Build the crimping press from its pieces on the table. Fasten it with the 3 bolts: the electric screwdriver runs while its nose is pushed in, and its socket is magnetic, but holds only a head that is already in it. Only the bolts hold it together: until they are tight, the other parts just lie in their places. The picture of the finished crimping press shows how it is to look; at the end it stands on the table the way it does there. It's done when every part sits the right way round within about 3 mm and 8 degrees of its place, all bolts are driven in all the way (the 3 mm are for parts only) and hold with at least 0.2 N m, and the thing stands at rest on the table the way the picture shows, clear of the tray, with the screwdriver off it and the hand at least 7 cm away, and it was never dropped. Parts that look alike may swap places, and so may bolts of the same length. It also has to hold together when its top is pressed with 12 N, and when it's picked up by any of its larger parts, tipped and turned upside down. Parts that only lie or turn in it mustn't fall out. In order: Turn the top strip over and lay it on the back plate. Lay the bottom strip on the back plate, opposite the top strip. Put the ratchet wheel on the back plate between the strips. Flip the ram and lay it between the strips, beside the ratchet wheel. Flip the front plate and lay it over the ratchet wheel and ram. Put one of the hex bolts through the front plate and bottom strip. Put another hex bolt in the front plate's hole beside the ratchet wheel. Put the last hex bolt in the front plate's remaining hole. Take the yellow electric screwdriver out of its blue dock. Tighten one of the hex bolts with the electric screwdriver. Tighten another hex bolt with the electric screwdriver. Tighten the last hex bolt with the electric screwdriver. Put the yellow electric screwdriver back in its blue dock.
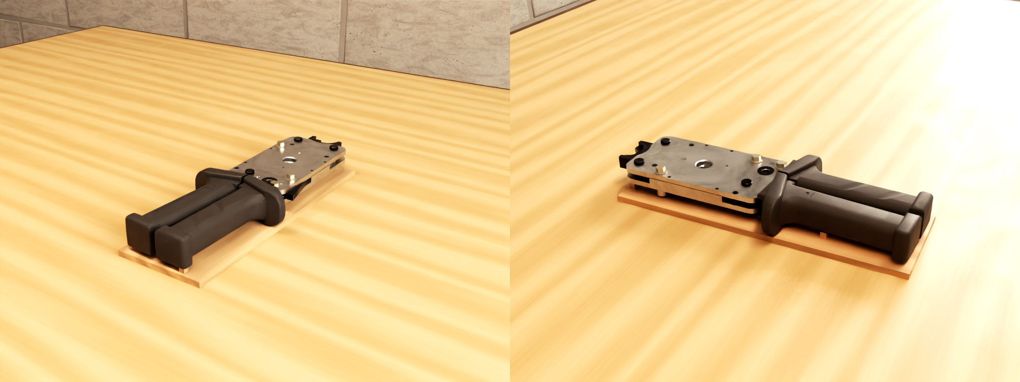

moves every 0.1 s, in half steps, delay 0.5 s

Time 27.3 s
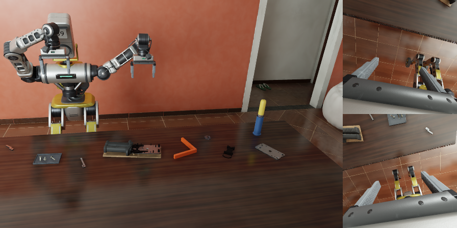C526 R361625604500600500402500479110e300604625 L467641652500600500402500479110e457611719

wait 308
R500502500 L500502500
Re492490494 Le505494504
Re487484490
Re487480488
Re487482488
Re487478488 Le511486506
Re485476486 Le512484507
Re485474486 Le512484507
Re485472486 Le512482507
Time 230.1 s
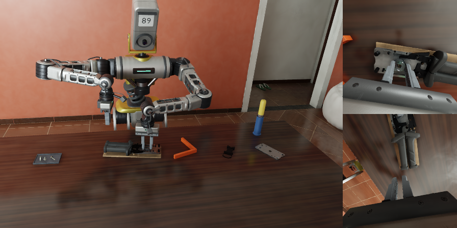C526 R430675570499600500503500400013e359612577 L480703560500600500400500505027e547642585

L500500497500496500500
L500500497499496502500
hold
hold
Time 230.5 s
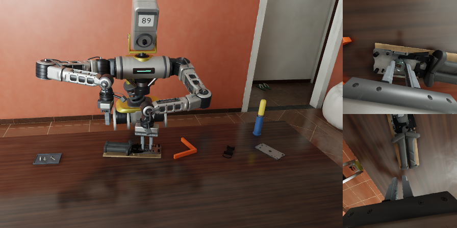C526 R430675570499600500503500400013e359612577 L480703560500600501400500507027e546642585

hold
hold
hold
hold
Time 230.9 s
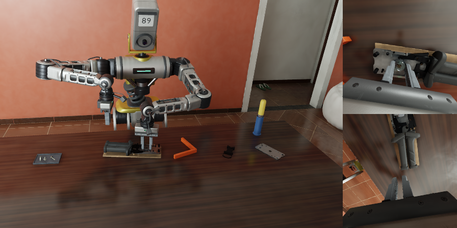C526 R430675570499600500503500400013e359612577 L479703559500600501400500505027e546642585

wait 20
L500500497500500500514
L500500497500500500508
hold
hold
hold
hold
hold
hold
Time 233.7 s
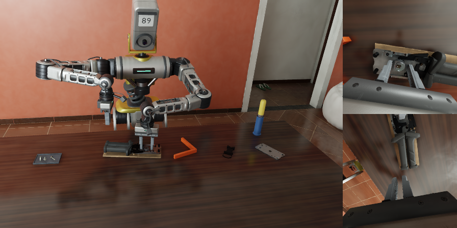C526 R430675570499600500503500400013e359612577 L479703559500600501400500505037e546642585

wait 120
L500492500
L502474501
L504454501
L509440502500502500500e512464494
L528432503500506500521
L556430505500508500500
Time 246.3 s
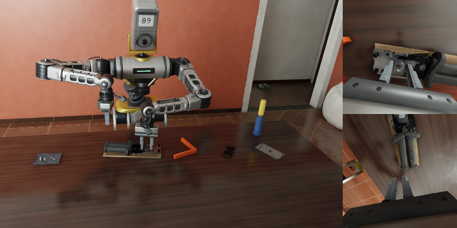C526 R430675570499600500503500400013e359612577 L479703559500600500400500505035e546642585

L578436506500508500500
L591450509501508498500
L598460509501510498500
L604468508500510500500
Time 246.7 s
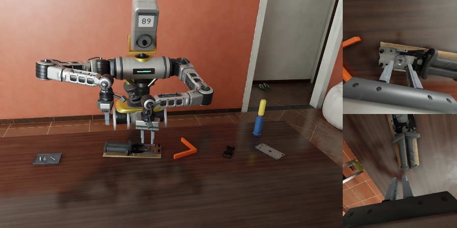C526 R430675570499600500503500400013e359612577 L481693559500600500400500506035e548638585

L608476509500508500500
L608482509501508498500e568484569
L607486511501510498500
L607494511501510498500
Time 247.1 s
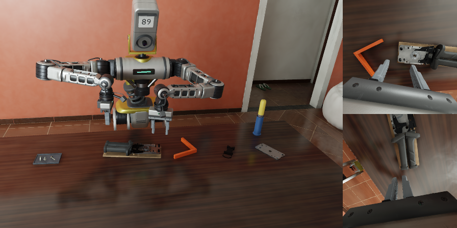C526 R430675570499600500503500400013e359612578 L498680561500600500401500513056e561631590

L608502509500508500500
L610502507500508500500
L610506507501508498500
L610512507501510498500
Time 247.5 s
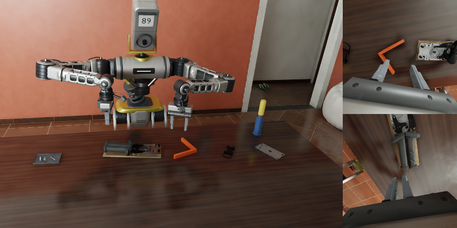C526 R430675570499600500503500400013e359612577 L521674563500600500402500519056e577628604

L610518507500510500500
L607524511500508500500
L604530511500508500500
L600538510498510499500
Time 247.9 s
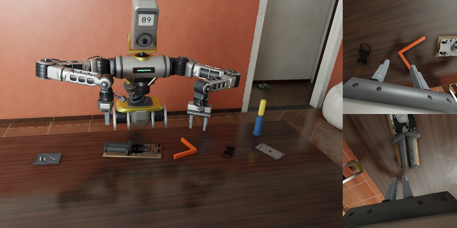C526 R430675570499600500503500400013e360611577 L544675565499600500403499526056e588627620

L590552510500510497500
L577568508501508498500
L553570502500506500500
L527558500500504500500
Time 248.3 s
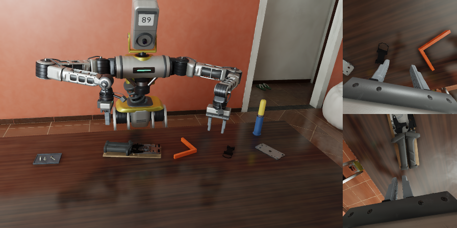C526 R430675570499600500503500400013e360611577 L568679567499600500405499532056e593627633

L507538500498504499500
L500516500498502499500
hold
hold
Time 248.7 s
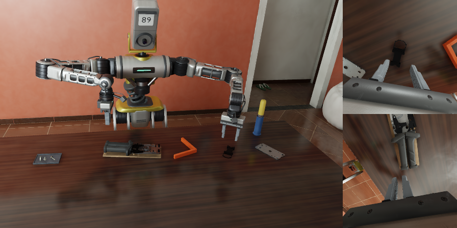C526 R430675570499600500503500400013e360611577 L586691568499600500408499538056e594629640

hold
L498500499
hold
hold
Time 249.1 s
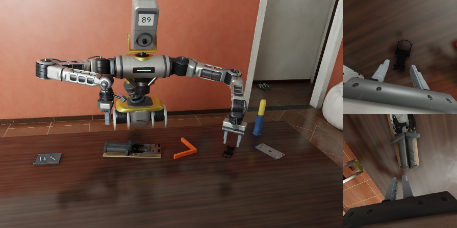C526 R430675570499600500503500400013e360611577 L588698569499600500408499540056e594631640

L500500500
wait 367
L500500500500500500484
L500512500
L497530500
L496544502
L496546502
L499540502
L497528500
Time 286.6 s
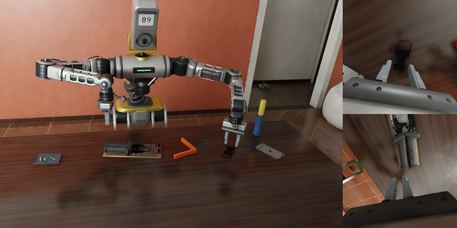C526 R430675570499600500503500400013e360611577 L588698568499600500408499540040e594631640

L498514499
L500506500
hold
L500506500500500500460
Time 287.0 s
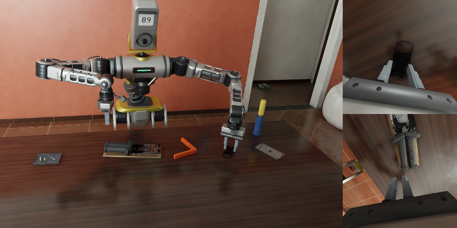C526 R430675570499600500503500400013e360611577 L587707569499600500408499540040e593634639

hold
hold
hold
hold
hold
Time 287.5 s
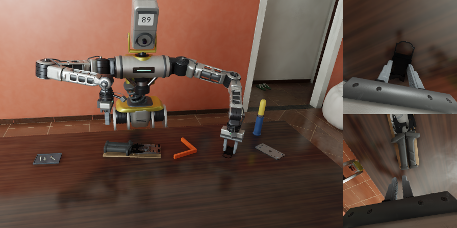C526 R430675570499600499503499400013e360611577 L587709569500600500408500540040e593635638

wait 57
R505496496500498497540 L500500500
R516486489500490487540 L500486500
R524474481498482479534 L496464499501498506500
R527466478496476475500 L486436495500494517500
R529462474495474474500 L474422488500490527500
R530462473496476472500 L458416483503488532500
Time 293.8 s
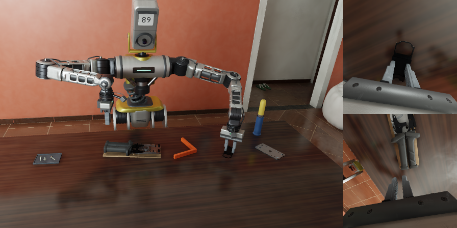C526 R430675570499600500503500400013e360611577 L587709569500600500408500540027e593635638

R528462473494476471500 L442416477504488535500
R525462474492476471500 L430420473504488535500
R523460472490476473500 L424426471504488535500e495490474
R525458474489476472500 L421432468505488536500
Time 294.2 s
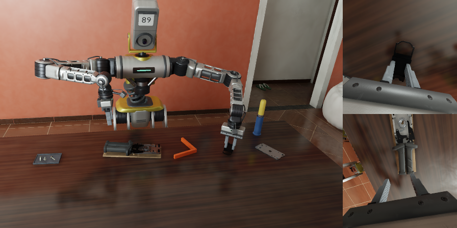C526 R435670566512599499514497401055e357611580 L585702568494600500408495538027e593633639

R525456474489478472500 L419436464505488536500
R524454471487478470500 L416440465505488536500
R524454471486478472500 L418442463506488535500
R524454471484480471500 L418444463508488536500
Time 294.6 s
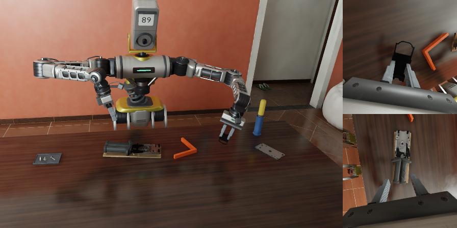C526 R441662561533594499531488406055e354613583 L574684564470595500409471529027e593631636

R524454471483480472500e499498502 L418444463508490536500
R524456471483482472500 L418446463508490536500
R526456472482482471500 L418444463508490536500e480504463
R526456472482482471500 L415444463510492537500
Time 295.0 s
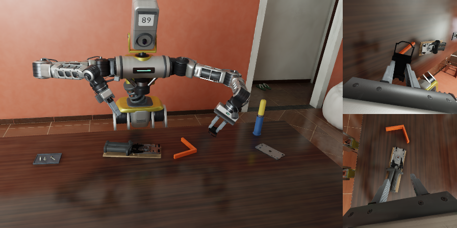C526 R446652555552585499542473414055e352614585 L557670557446584500418447520027e591631629

R526456472479484472500 L414442465511492536500
R526456472479486472500 L415446466511494536500
R528456476478486473500 L418446466511494536500
R531458478478486473500 L420444463512494537500e469512462
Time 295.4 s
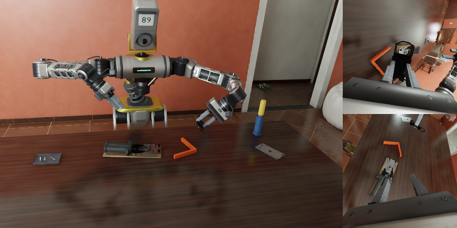C526 R451643548569573498547454425055e352614585 L539658549426567499433426510027e587632620

R533462480476488472500 L420444463512494537500
R534462478477490470500 L420444463511496536500e456526459
R540464480476492472500 L419444464511496536500e442542457
R544470481476492472500 L421440465512498537500e437544458
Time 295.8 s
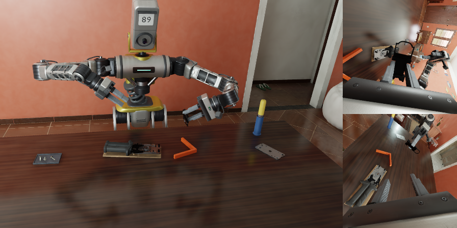C526 R457633542583556498544434439055e353616584 L521646541411545499455411501027e582634611

R546476485474494471500 L428442469512498534500e434536461
R548482489474496471500 L443450472511500528500
R548486493476496475500e529544474 L460464480507500520500e457516478
R544496495483498482500 L480482490
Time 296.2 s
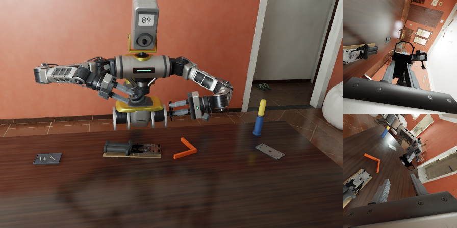C526 R464624538592538498533417455055e356619580 L503634533402520499480402491027e573638602

R532500497490500490500 L495494496502500504500
R517500500
L499500502
hold
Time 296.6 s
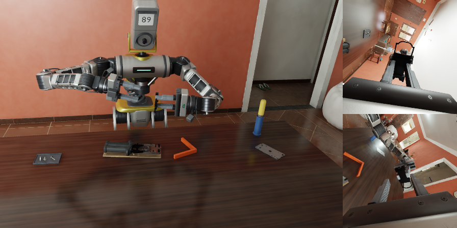C526 R474619534598517498516405473055e361625575 L488622526400496499504402482027e560645594

hold
hold
hold
hold
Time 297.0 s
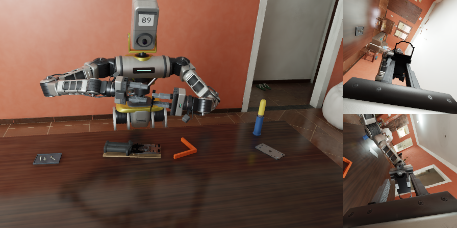C526 R481618534600509498508402482055e366630571 L486620525400491499509402480027e557647592

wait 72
R503498500
R513498500
R520500500
R523502500
R521502498
R520502500
R516502499
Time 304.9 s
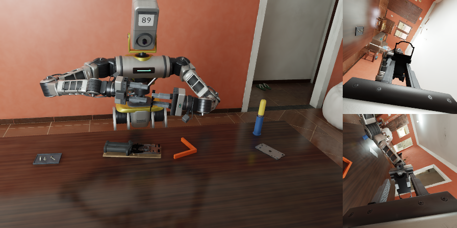C526 R481618534600509498508402481055e366630571 L486620525400492499508402480027e557647592

R508500499
hold
hold
R500500500502500501460
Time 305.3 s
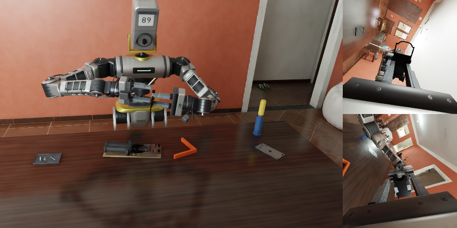C526 R486619534600509498508402481055e369630569 L486620525400492499508402480027e557647592

R500500500502500501460
R500500500500500500460
R500500500500500500490
R500500500500500500490
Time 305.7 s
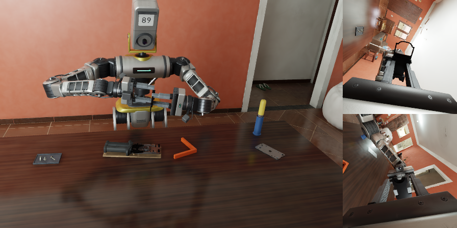C526 R488619533600509498508402481055e371630567 L486620525400492499508402480027e557647592

R500500500500500500490
hold
hold
hold
hold
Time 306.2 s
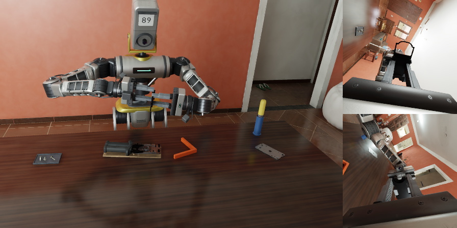C526 R488619533600509498509402481038e371630567 L486620525400492499508402480027e557647592

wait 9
L500500500500500500514
hold
hold
hold
hold
hold
hold
hold
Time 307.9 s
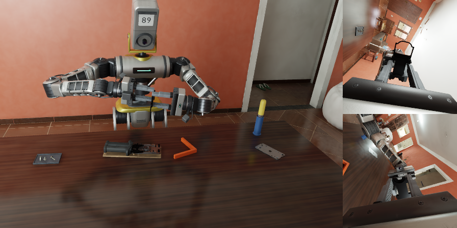C526 R488619533600509498509402481038e371630567 L486620525400492499508402480041e557647592

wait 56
R492500501502500501500 L507500500
R476500502504500505500 L526502499
R462506504509502512500 L544504501500498497500
R456518509518504519500e465464524 L560508503502500491500
R464532518524504525500 L576514509505500484540e535476516
R482544524527506528500e483464512 L591520516508500476540
R498552529526506529500 L600526523509500472533
R510560527526508529500 L604536525510500470500
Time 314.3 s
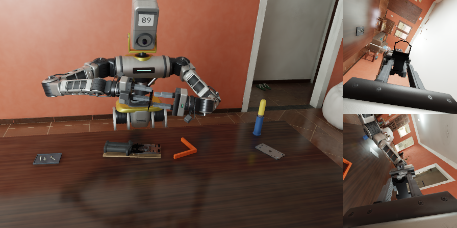C526 R484619534599512498511403478038e369629568 L489621525400492499508402481041e558646593

R516554522524510528500 L602534527508500469500
R519550524524512528500e524458485 L600532530508498469500
R522550524524512528500 L598532533508498469500
R522550524521514528500 L598536536510498470500
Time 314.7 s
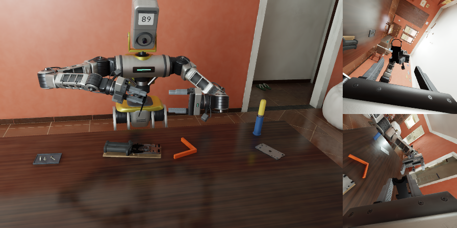C526 R478627538595531498527412461038e363621573 L507624528400506498495403477092e565642596

R522552521521516528500 L598538536509498472500
R522552521521516528500e547456480 L598538536507496470500e529474532
R522552521521516528500 L595536537508496469500
R523548520518518529500 L596536539508496469500
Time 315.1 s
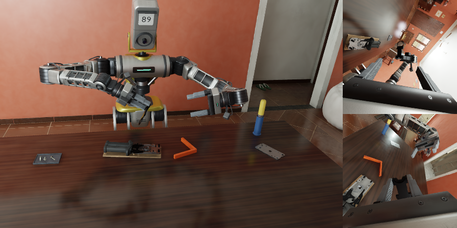C526 R482638543586550498541428444038e366614571 L528631534404528498474408470092e574637603

R521548518517520528500 L594538538507496470500
R521550518517520528500 L595540537507496470500
R523550520517522528500e574468488 L596542535508496469500
R523550520514522528500 L598544536507494468500e515484524
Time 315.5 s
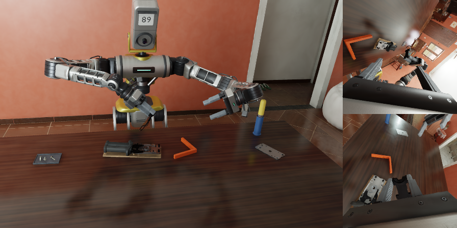C526 R487650548574568499547448429038e375606566 L549639541412548498456418464092e581632609

R521550518513522530500 L597546538506494469500
R520550517511524528500 L595546537506492469500
R518552516511524528500 L592548534506492469500
R518552516510524527500 L592550534506494469500
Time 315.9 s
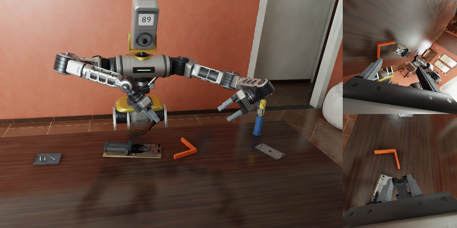C526 R491661552558582499544467417038e388599562 L570647549425566499440432458092e585628615

R515552516510524527500e584502501 L594552535506494469500
R516552515507524528500 L594554535504492471500
R513554512506526529500 L594556535503492470500
R507556510506526529500 L592560534503492470500
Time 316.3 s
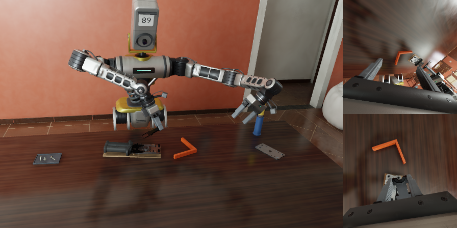C526 R496672556539592498534484407038e406594560 L590658557442581499429449451092e588626620

R504552505504522525500 L588562533503492470500
R500546503501518518500 L584564535503490470500
R500534500500512513500 L576568532501490468500
R500516500 L564576528501492468500
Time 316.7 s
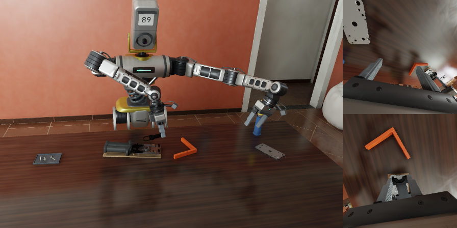C526 R499683559518598499519496402038e423594560 L610669565461592499423467446092e589626623

Re509496504 L547574520502494474500
L526560509500496483500
L509540502500496490500
L502518501
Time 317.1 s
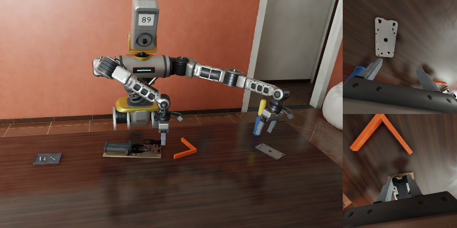C526 R500694560502600500503500400038e437601562 L629682572482598499421485440092e590628626

L500504500498500499500
hold
hold
hold
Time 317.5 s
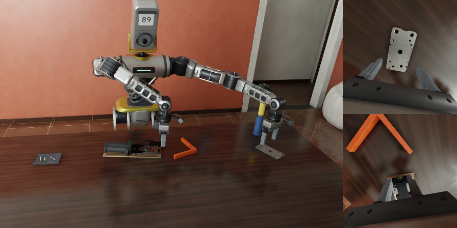C526 R500695560500600500502500400038e439601562 L637697576498600500423499437092e591633630

hold
hold
hold
hold
